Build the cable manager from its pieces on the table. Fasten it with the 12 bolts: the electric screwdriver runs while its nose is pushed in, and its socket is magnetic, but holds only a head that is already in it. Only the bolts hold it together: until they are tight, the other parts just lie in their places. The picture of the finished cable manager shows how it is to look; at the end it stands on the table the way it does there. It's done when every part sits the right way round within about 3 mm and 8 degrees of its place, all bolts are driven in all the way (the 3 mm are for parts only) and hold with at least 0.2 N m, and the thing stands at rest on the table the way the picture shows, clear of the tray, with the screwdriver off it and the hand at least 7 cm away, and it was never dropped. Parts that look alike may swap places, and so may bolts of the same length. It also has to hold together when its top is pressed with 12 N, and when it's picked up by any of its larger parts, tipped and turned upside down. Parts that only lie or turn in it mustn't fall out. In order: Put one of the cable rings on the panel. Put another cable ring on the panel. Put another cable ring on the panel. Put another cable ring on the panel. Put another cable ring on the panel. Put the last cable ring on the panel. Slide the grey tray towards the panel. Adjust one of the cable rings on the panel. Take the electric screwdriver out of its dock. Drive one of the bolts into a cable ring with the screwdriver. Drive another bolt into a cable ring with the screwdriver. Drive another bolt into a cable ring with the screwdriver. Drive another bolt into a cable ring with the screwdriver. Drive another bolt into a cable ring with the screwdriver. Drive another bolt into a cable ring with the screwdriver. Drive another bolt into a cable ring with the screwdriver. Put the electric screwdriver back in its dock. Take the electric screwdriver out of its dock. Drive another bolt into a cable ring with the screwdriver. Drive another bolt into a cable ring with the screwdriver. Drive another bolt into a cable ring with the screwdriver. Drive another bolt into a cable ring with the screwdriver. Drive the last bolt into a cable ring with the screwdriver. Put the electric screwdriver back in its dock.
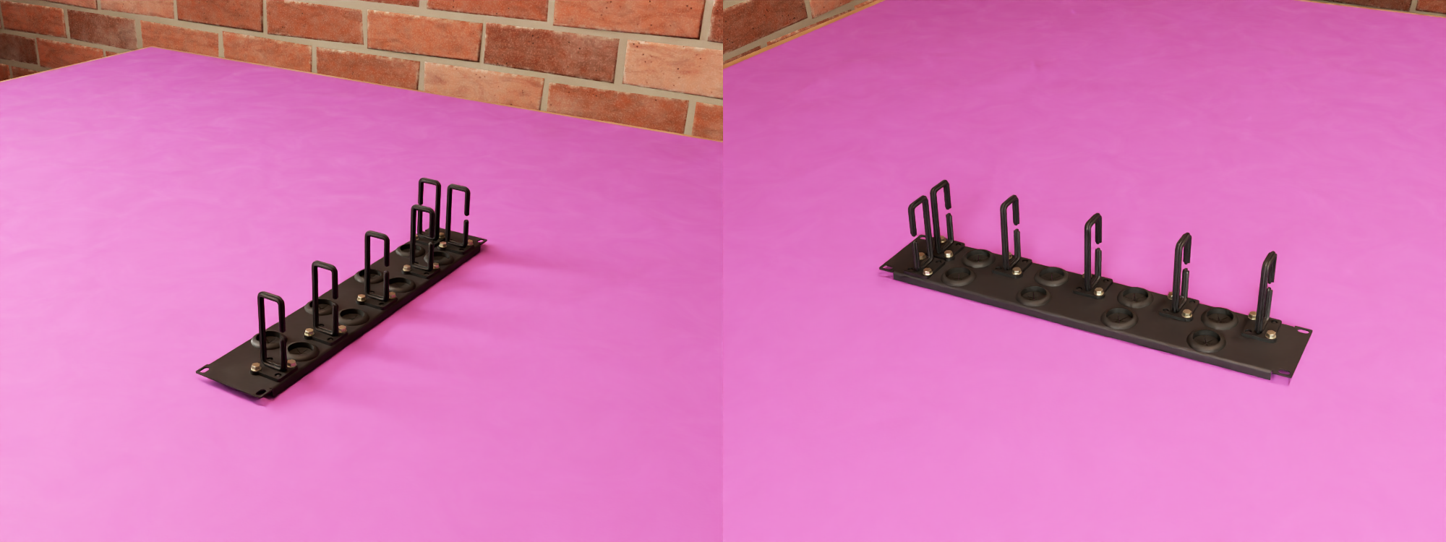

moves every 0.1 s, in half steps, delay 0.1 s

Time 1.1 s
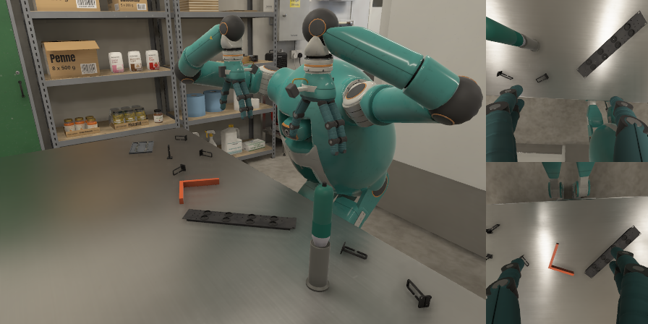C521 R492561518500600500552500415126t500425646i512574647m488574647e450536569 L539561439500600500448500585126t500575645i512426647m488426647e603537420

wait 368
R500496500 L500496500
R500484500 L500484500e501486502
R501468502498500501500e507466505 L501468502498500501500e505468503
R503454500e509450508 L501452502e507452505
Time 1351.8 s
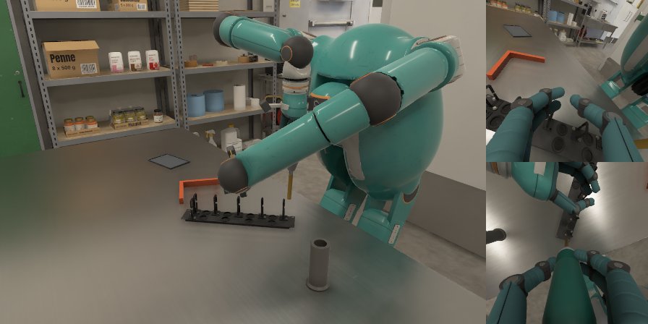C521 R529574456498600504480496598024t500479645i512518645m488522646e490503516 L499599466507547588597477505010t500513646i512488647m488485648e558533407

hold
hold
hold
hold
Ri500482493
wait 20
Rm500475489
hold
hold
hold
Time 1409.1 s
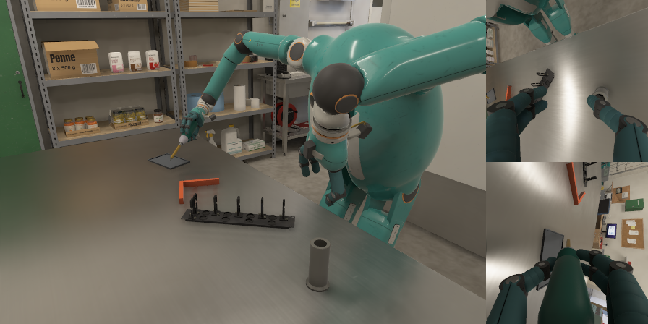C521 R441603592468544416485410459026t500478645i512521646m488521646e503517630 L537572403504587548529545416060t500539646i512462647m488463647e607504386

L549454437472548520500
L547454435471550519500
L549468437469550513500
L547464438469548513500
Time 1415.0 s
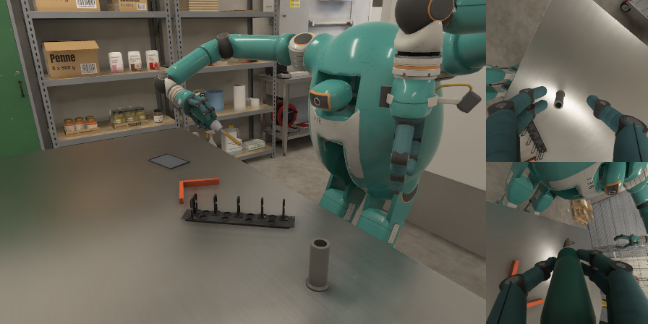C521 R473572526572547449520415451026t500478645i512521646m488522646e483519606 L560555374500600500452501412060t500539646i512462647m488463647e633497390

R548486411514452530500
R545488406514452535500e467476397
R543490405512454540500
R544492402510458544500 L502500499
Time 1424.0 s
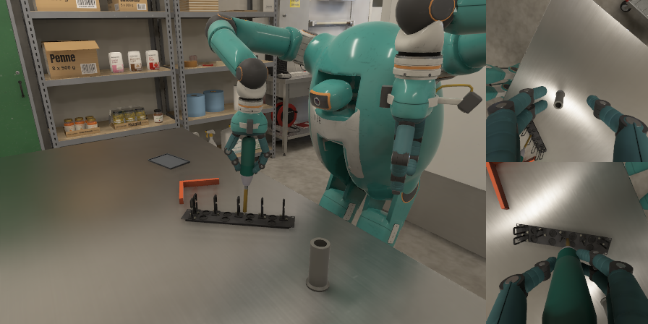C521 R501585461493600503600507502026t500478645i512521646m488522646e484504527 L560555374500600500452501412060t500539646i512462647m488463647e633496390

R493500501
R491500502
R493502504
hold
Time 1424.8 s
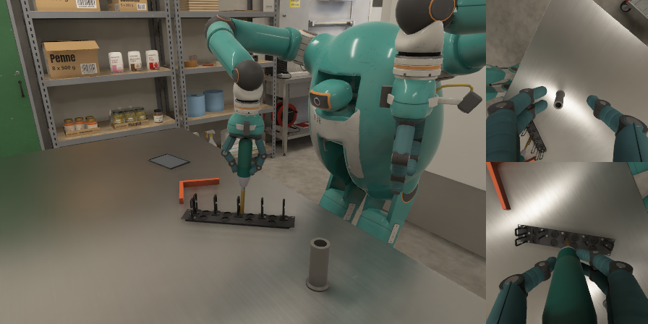C521 R499587461493600503600507502026t500478645i512521646m488522646e483505528 L560555374500600500452501412060t500539646i512462647m488463647e633496390

R500502500
hold
R500504500
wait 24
Rm500477490
hold
R501500502
R500498503
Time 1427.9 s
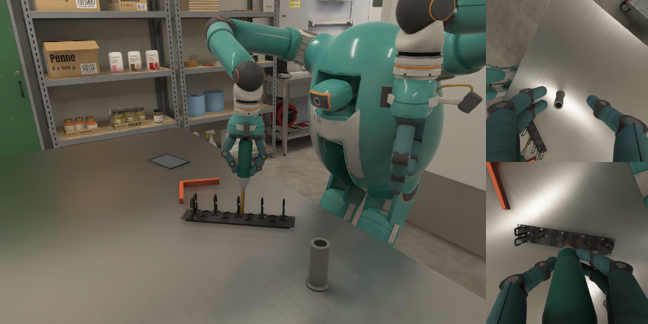C521 R499587461493600503600507502026t500478645i512521646m488522646e483505528 L560555374500600500452501412060t500539646i512462647m488463647e633496390

R500496503
R500494500
hold
hold
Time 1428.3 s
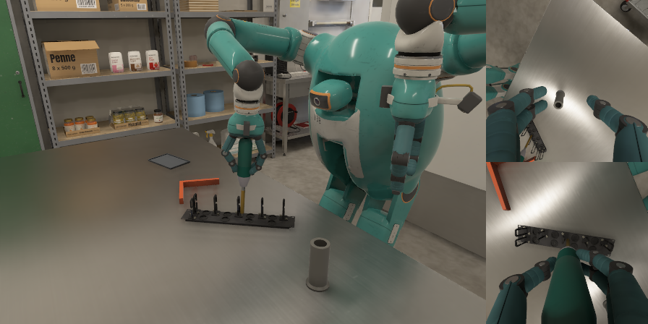C521 R499587461493600503600507502026t500478645i512521646m488522646e483505528 L560555374500600500452501412060t500539646i512462647m488463647e633497390

hold
hold
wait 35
R499498498
hold
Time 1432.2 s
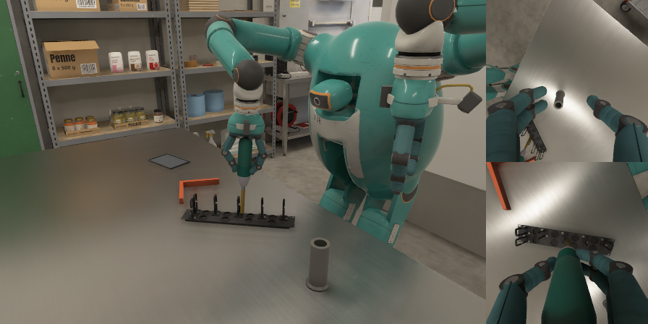C521 R499586461493600503600507502026t500478645i512521646m488522646e483505528 L560555374500600500452501412060t500539646i512462647m488463647e633496390

R500500500
hold
hold
R502500499
R500502500
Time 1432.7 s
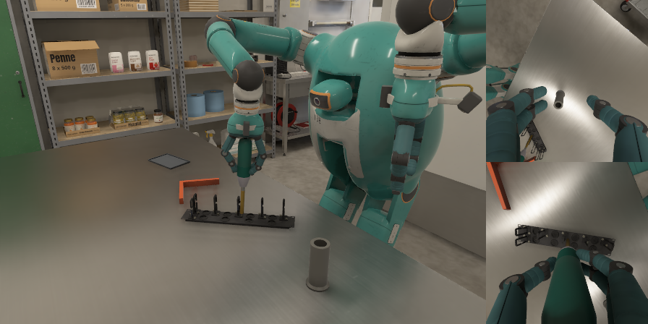C521 R499587461493600503600507502026t500478645i512521646m488522646e483505528 L560555374500600500452501412060t500539646i512462647m488463647e633496390

R498502501
R498504501
R498506501
hold
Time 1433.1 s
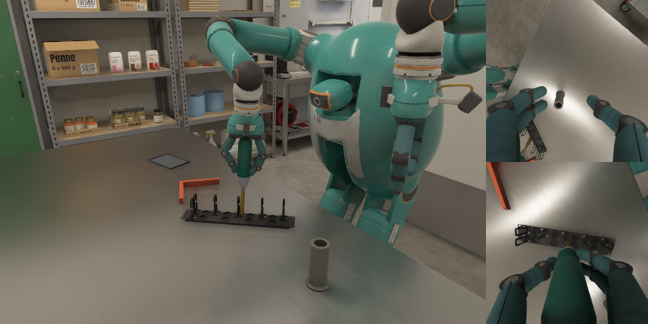C521 R499587461493600502600507502026t500478645i512521646m488522646e483505528 L560555374500600500452501412060t500539646i512462647m488463647e633496390

hold
hold
hold
hold
hold
hold
hold
hold
hold
Rm500477491
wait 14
R500500500
R500498500
R500496500
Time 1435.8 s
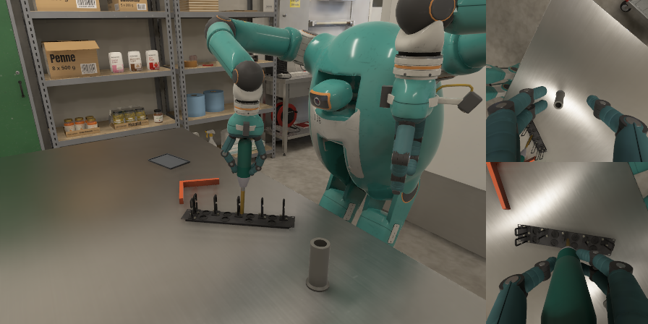C521 R499587461493600503600507502026t500478645i512521646m488522646e483505528 L560555374500600500452501412060t500539646i512462647m488463647e633496390

hold
R500496500
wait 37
R498496501
R500496503
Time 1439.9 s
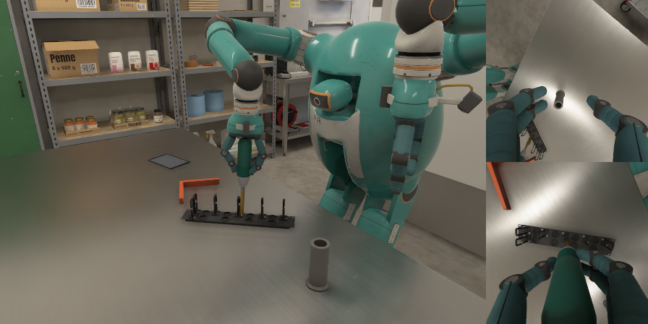C521 R499586461493600503600507502026t500478645i512521646m488522646e483505528 L560555374500600500452501412060t500539646i512462647m488463647e633496390

hold
R500498500
R500500500
R500502500
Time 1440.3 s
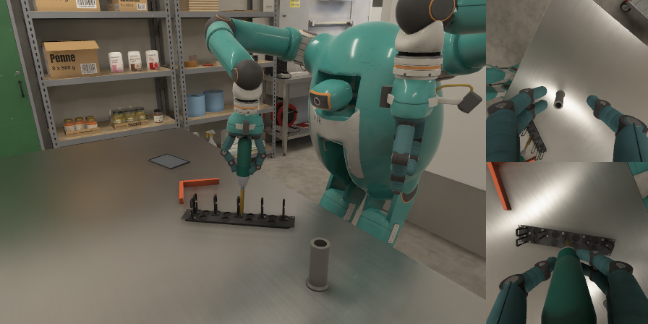C521 R498586461493600503600507502026t500478645i512521646m488522646e483505528 L560555374500600500452501412060t500539646i512462647m488463647e633496390

hold
R498500501
R498502501
hold
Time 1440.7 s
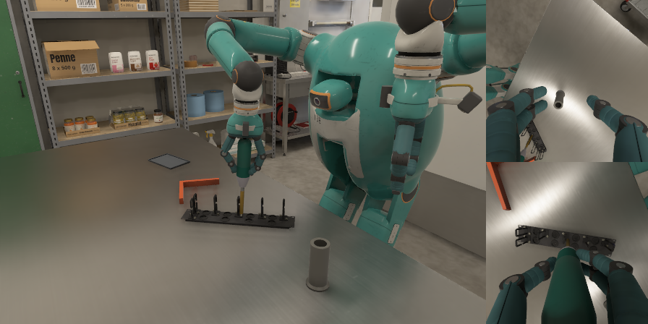C521 R498587462493600503600507502026t500478645i512521646m488522646e483505528 L560555374500600500452501412060t500539646i512462647m488463647e633496390

R500500500
hold
hold
R500498500
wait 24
R498498501
R497500503499500498500
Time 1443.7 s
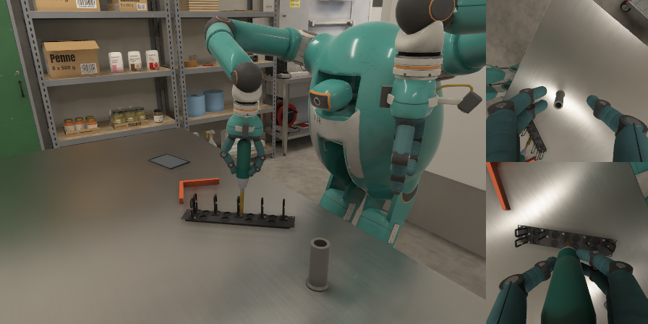C521 R498588462493600503600507502026t500478645i512521646m488522646e483506528 L560555374500600500452501412060t500539646i512462647m488463647e633496390

R497500503
R497500503499500498500
R497500503499500498500
R497502503499500498500
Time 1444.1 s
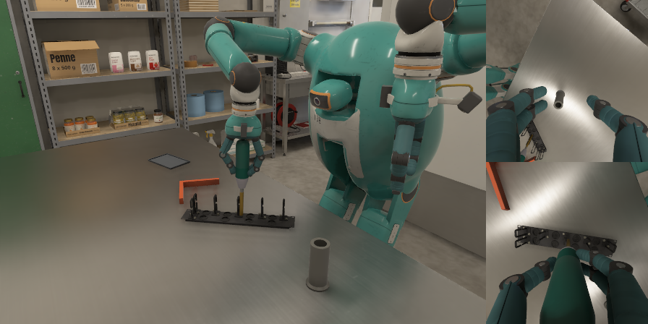C521 R497588462494600502600506502026t500478645i512521646m488522646e482506529 L560555374500600500452501412060t500539646i512462647m488463647e633496390

R500504503499500498500
hold
R500506500t500526489
R499508498
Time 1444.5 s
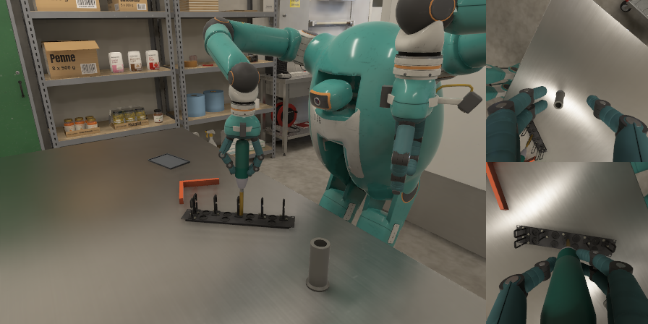C521 R497588462495600501600505502026t500478645i512521646m488522646e482506531 L560555374500600500452501412060t500539646i512462647m488463647e633496390

R500510500
hold
R498508501
R498508501
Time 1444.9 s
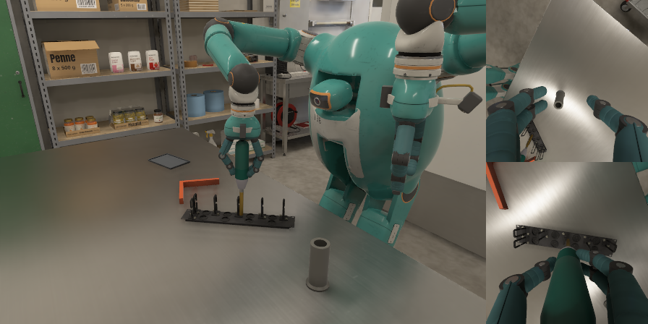C521 R497589462495600501600505502026t500478645i512521646m488522646e482507530 L560555374500600500452501412060t500539646i512462647m488463647e633496390

R498510501
hold
hold
hold
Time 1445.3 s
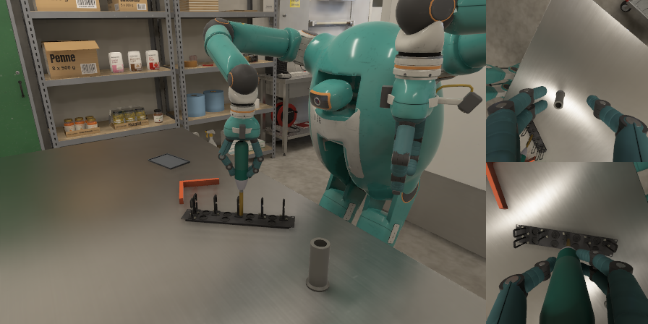C521 R497589462495600501600505502026t500478645i512521646m488522646e482507530 L560555374500600501452501412060t500539646i512462647m488463647e633496390

R500508503
hold
R501508502
hold
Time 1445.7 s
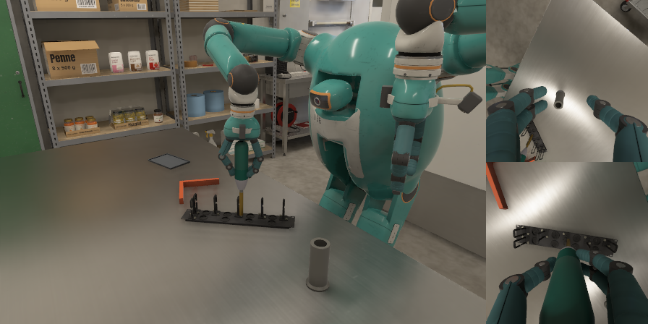C521 R497589462495600501600505502026t500478645i512521646m488521646e482507530 L560555374500600500452501412060t500539646i512462647m488463647e633496390

hold
R500508500
hold
hold
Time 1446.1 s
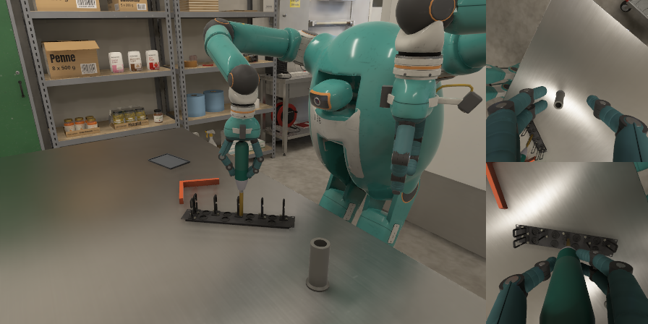C521 R497589462495600501600505502026t500478645i512521646m488521646e482507530 L560555374500600500452501412060t500539646i512462647m488463647e633496390

hold
hold
R498510501
hold
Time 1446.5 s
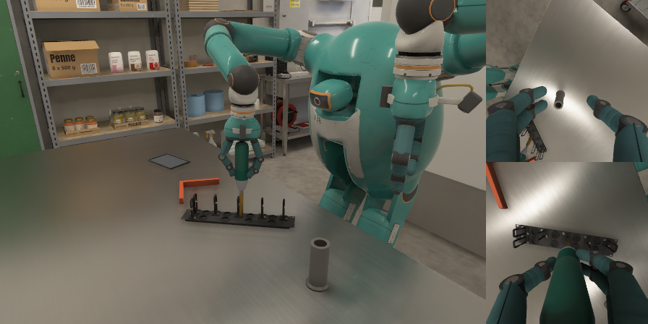C521 R497589462495600501600505502026t500478645i512521646m488521646e482507530 L560555374500600500452501412060t500539646i512462647m488463647e633496390

hold
hold
R501510502t500527488
hold
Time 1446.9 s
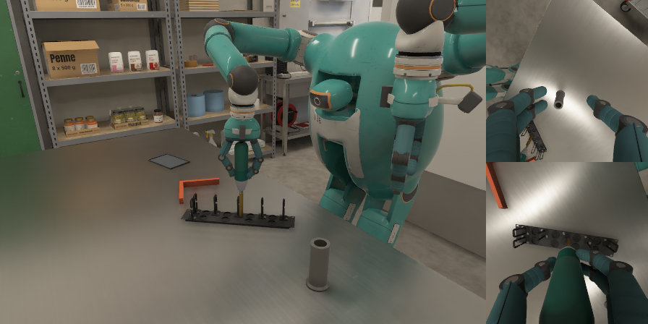C521 R497590462495600501600505502026t500478645i512521646m488521646e482508530 L560555374500600500452501412060t500539646i512462647m488463647e633496390

R501510504
R500510503
hold
R501510502
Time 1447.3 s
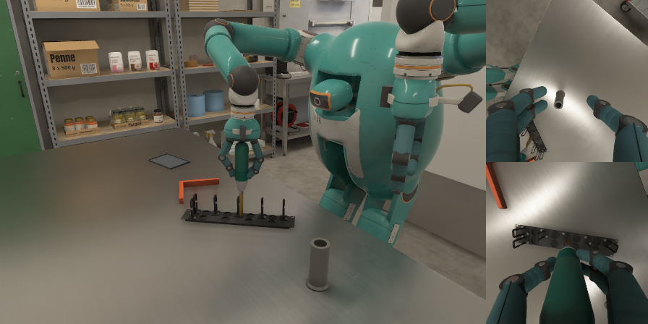C521 R497590462495600500600505502026t500478645i512521646m488521646e482508530 L560555374500600500452501412060t500539646i512462647m488463647e633496390

hold
hold
R500510503
hold
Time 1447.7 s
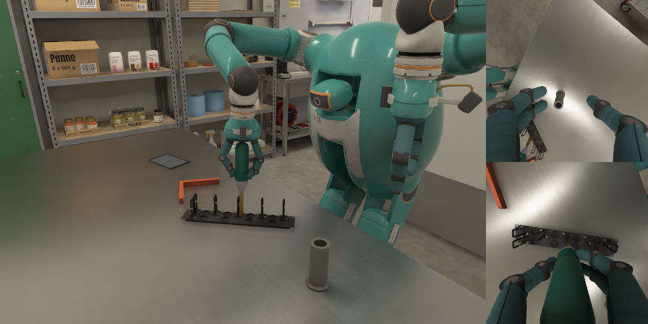C521 R497590462495600501600505502026t500478645i512521646m488522646e482508530 L560555374500600500452501412060t500539646i512462647m488463647e633496390

hold
hold
hold
hold
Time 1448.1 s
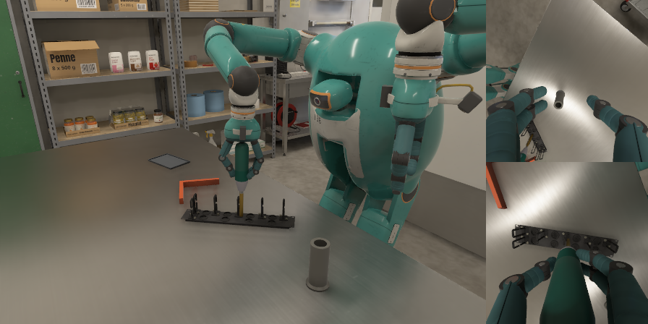C521 R497590462495600501600505502026t500478645i512521646m488522646e482508530 L560555374500600500452501412060t500539646i512462647m488463647e633496390

hold
hold
hold
hold
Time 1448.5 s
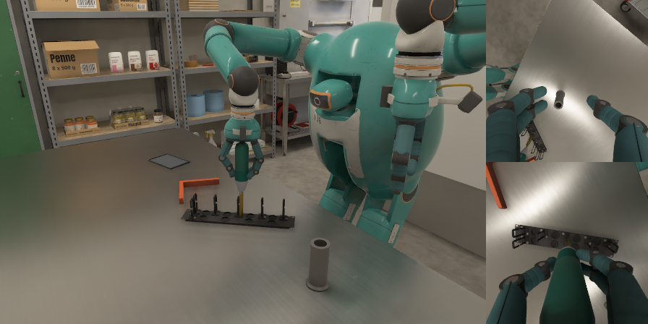C521 R497590462495600501600505502026t500478645i512521646m488521646e482508530 L560555374500600500452501412060t500539646i512462647m488463647e633496390

hold
hold
hold
hold
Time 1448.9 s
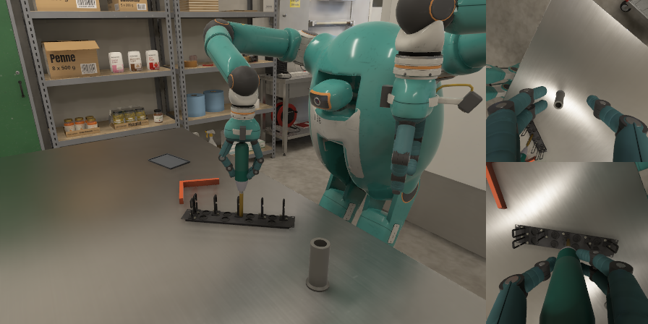C521 R497590462495600501600505502026t500478645i512521646m488521646e482508530 L560555374500600500452501412060t500539646i512462647m488463647e633496390

R501508502
R501506502
R503502500501500502500
R507498499502500506500
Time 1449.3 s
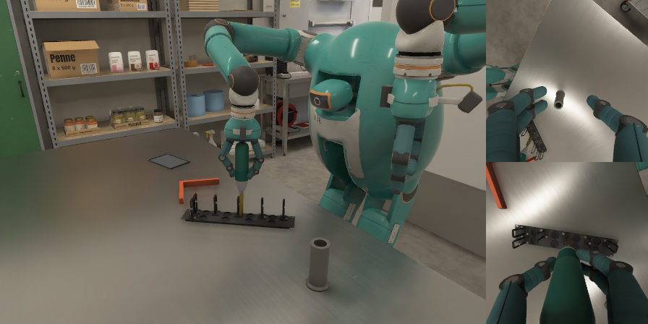C521 R497590462495600501600505502026t500478645i512521646m488521646e482508530 L560555374500600500452501412060t500539646i512462647m488463647e633496390

R517500499505500512500
R527502498505500519500
R532504495505500525500e531478456
R535506495504500527500
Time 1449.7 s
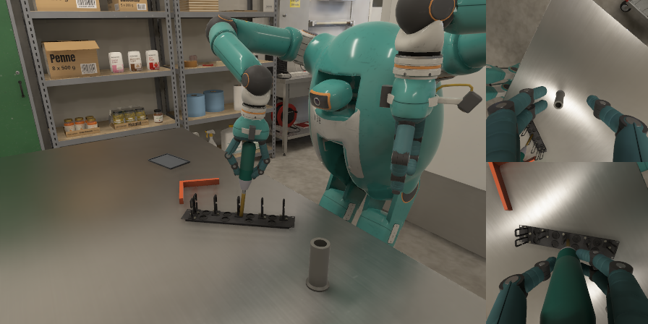C521 R502589461482598504598518502026t500478645i512521646m488521646e486504523 L560555374500600500452500412060t500539646i512462647m488463647e633496390

R533510496504500527500
R532510495505500525500
R525508495504500520500
R517506496504500515500
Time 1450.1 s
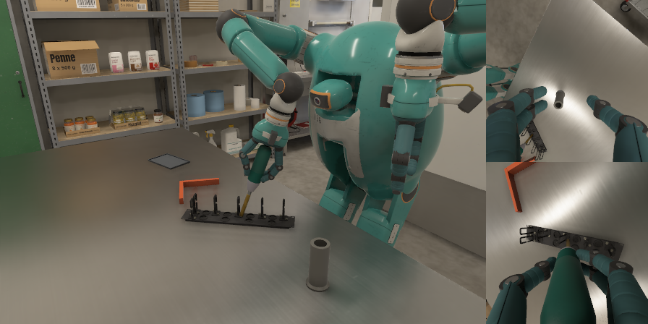C521 R508591460466594506594534503026t500478645i512521646m488522646e493502515 L560555374500600500452501412060t500539646i512462647m488463647e633496390

R512500498502500509500
R507496496
R507492496
R512490495
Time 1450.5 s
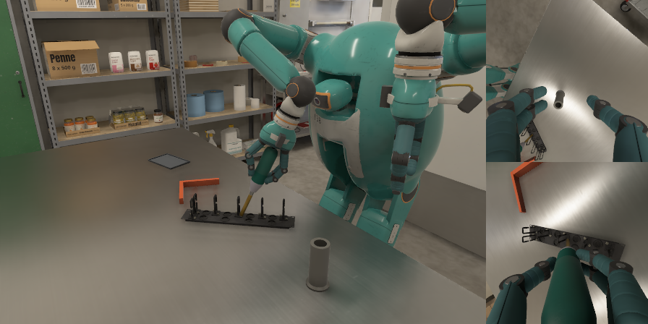C521 R510591460460591507592540503026t500478645i512521646m488522646e497502511 L560555374500600500452501412060t500539646i512462647m488463647e633496390

R513490497
R512492498502500499500
hold
hold
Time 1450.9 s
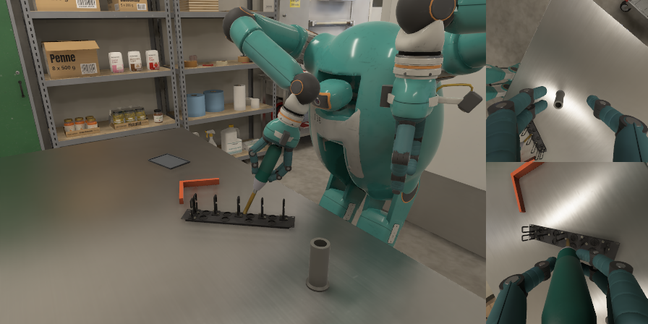C521 R512589459461592508592539504026t500478645i512521646m488522646e498501510 L560555374500600500452500412060t500539646i512462647m488463647e633496390

hold
hold
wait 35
R497492500499500496500
R493484501498500491500
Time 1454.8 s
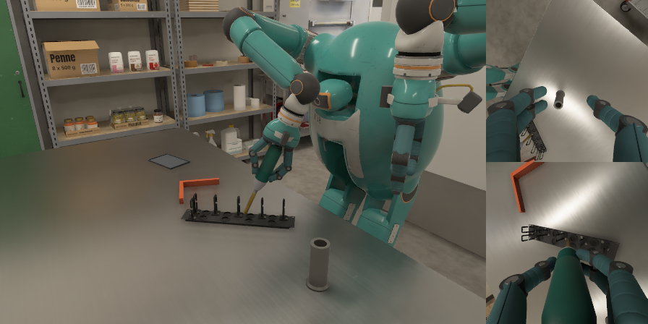C521 R512589459462592508592538504026t500478645i512521646m488522646e497501510 L560555374500600501452501412060t500539646i512462647m488463647e633496390

R485468504496500485500
R477450506495500478500
R468436508496500473500
R464428509496498470500
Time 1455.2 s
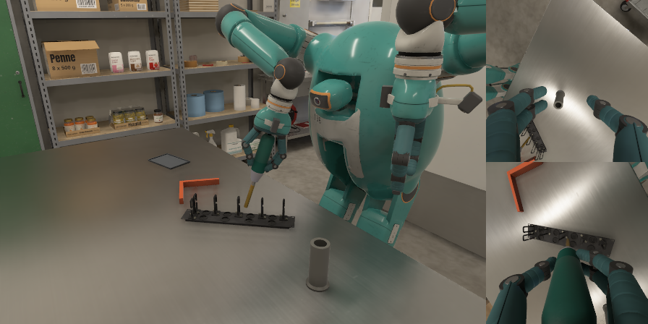C521 R508581460473596505596526503026t500478645i512521646m488522646e492498517 L560555374500600501452501412060t500539646i512462647m488463647e633496390

R461424509497496474500
R458422509498496481500
R453434515499492486500
R449448524498486488500
